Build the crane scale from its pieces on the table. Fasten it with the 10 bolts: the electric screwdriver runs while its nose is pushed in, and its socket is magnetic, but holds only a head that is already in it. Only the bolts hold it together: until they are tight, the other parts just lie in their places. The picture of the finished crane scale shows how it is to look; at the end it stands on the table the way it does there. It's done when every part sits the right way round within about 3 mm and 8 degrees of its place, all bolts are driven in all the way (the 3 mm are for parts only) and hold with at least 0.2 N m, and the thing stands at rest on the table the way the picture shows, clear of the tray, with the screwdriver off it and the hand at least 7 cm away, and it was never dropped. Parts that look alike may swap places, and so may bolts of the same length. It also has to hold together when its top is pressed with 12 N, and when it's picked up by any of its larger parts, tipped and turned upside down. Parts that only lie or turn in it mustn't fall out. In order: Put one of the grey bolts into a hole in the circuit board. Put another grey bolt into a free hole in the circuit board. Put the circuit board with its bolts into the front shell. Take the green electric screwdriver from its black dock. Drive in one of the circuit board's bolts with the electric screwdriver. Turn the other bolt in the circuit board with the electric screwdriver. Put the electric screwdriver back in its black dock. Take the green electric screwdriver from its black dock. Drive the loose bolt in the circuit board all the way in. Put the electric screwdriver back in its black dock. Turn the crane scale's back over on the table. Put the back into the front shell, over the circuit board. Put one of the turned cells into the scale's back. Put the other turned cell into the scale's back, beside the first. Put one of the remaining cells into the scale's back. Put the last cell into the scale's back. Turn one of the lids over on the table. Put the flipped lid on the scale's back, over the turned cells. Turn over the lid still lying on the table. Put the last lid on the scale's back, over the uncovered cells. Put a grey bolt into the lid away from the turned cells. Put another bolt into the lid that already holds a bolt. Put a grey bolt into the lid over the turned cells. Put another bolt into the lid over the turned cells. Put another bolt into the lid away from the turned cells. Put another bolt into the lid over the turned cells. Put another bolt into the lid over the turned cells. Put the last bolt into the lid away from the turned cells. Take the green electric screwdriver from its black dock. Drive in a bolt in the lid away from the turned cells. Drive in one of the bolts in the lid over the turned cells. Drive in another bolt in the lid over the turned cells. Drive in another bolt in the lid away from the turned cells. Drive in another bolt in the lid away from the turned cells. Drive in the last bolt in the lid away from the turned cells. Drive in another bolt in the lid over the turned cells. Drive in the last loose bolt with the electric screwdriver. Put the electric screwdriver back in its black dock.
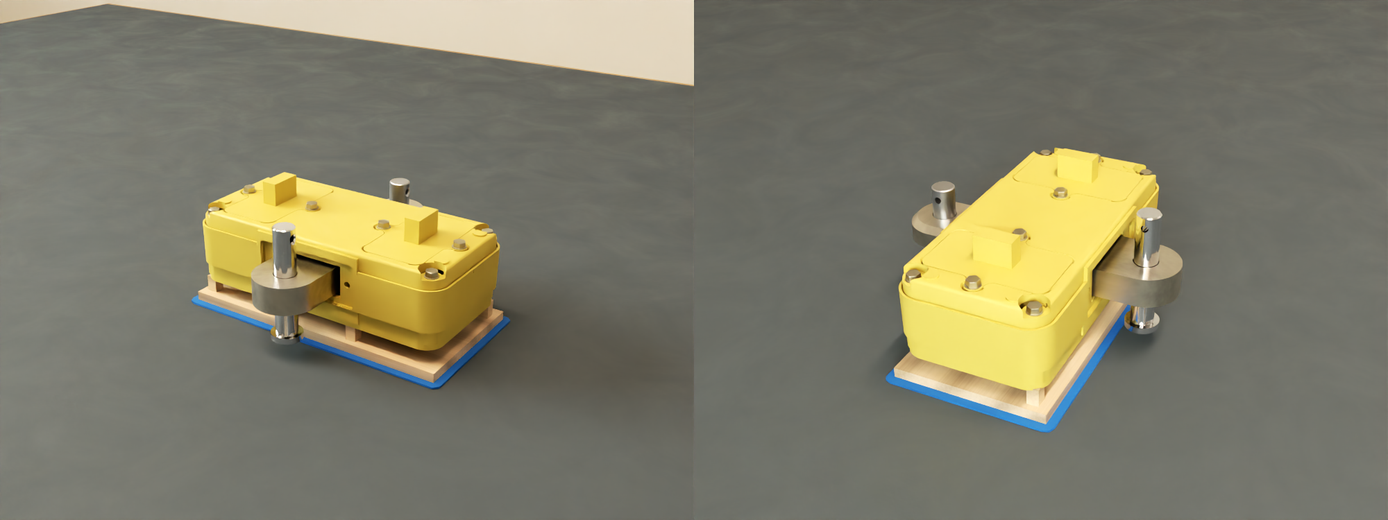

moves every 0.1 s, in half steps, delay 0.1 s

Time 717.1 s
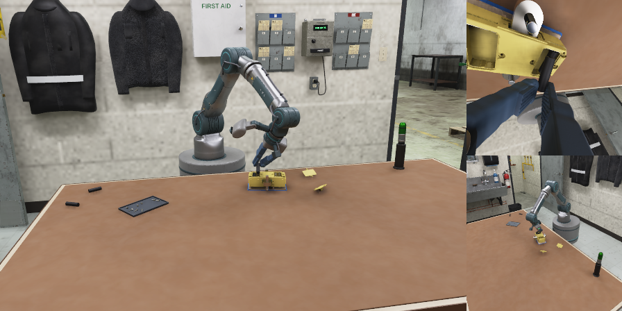C516 R518616612461580545408462487011e501516653

R500514508498498498500
R500514506498498498500
R500510504
R498506502
hold
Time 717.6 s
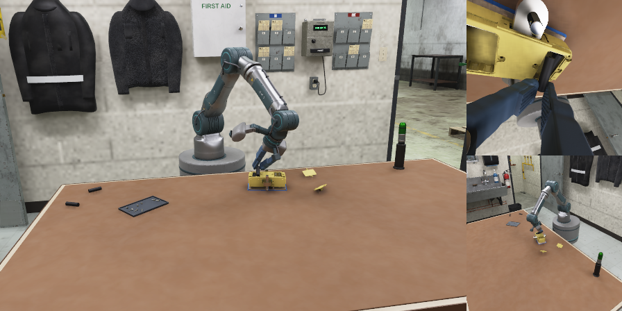C516 R518619613461581544408464487011e501516653

hold
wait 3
R500500502
R498502502
R500504502
R500502502
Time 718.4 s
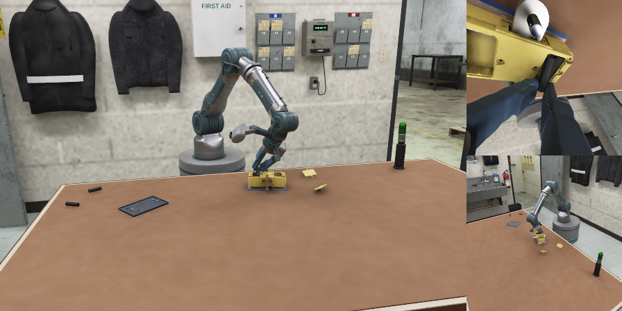C516 R518621613462581544408464487011e501516653

R500502502
R500502502
R500502502
R500502502
hold
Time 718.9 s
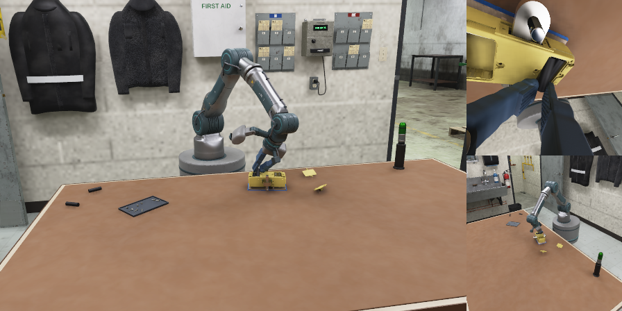C516 R518622613461581544408463487011e502517652

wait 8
R500498500
hold
R500496498
R498496498
R498496498
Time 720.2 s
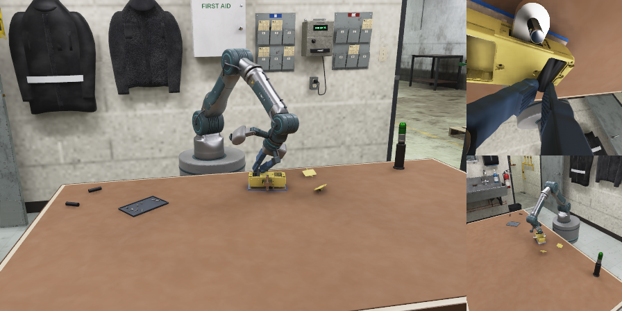C516 R518622612462581544408463487011e502517652

R500496498
hold
R500498502
hold
hold
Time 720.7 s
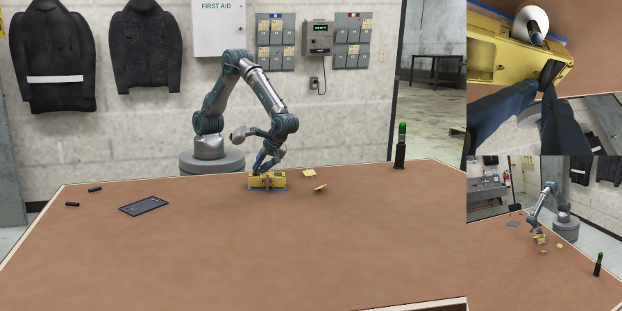C516 R518622612462581544408464487011e502518652

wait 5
R500498502500500500514
R500498502500500500511
hold
hold
hold
hold
